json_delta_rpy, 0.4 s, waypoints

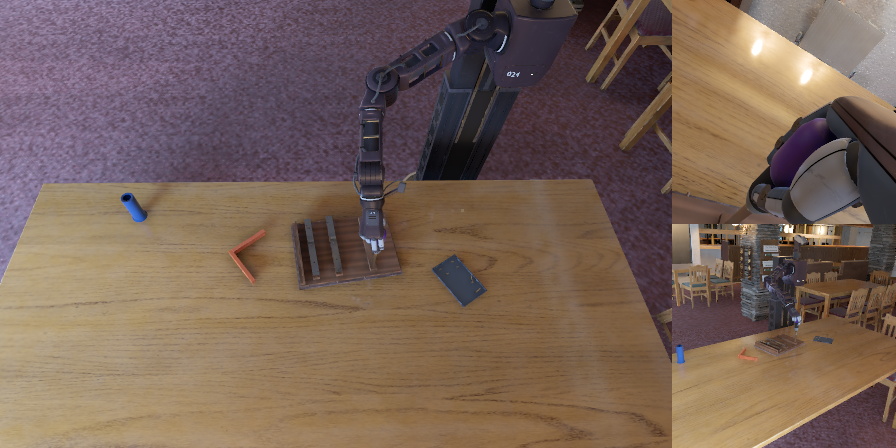R 564 -450 176, 6 18 -98, 99 -16 3, 19, tips 17 23 104, 20 53 105, 5 56 104, -9 36 47, -18 35 42. Base. Camera 1117 -612 1180, -52 4 -85, 4 100 2

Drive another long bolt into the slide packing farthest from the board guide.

{"arm": {"position": {"x": -2.2, "y": -1.3, "z": -13.5}, "rotation": {"roll": -0.2, "pitch": 1.0, "yaw": 0.2}, "grip": 0.04, "thumb": {"thumb_x": -1.2, "thumb_y": 27.7, "thumb_z": -11.0}, "index": {"index_x": -1.8, "index_y": -11.3, "index_z": -3.9}, "middle": {"middle_x": 0.0, "middle_y": -14.3, "middle_z": -4.8}, "ring": {"ring_x": -0.1, "ring_y": 0.1, "ring_z": -0.2}, "little": {"little_x": 0.5, "little_y": -0.4, "little_z": 0.6}}, "base": {"forward": -0.1, "left": 0.2, "turn_left": 0.0}}
